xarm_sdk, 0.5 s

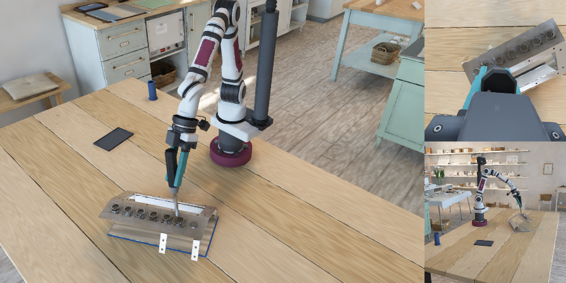R 419 144 235, 44 11 -89, -5 -99 -14, 28. Camera 838 678 850, -59 -55 -59, -68 73 0
arm.set_servo_cartesian([419.1, 144.3, 235.0, -170.8, -25.2, -6.9])
arm.set_gripper_position(296)

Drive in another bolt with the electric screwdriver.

arm.set_servo_cartesian([427.2, 154.5, 235.9, -174.9, -23.0, -5.0])
arm.set_gripper_position(0)
